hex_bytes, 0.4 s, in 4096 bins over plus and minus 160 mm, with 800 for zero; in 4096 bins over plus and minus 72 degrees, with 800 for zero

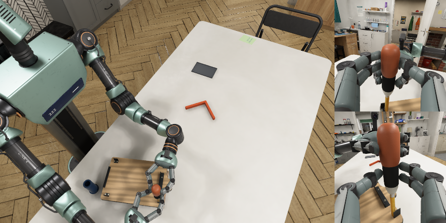R -89 880 206, 62 2 79, 79 2 -62, 29, tips 0 -22 145, 12 23 147, -12 24 146. L -82 834 217, -31 0 -95, -95 -4 31, 27, tips 0 22 145, 12 -22 146, -12 -23 146. Base. Camera 1088, -4 83 56, 100 5 0

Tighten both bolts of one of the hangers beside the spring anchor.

8197FE7FC800800800A868007A980080084B80080083280181280B806800800800E73800800800800800800800800800800800800
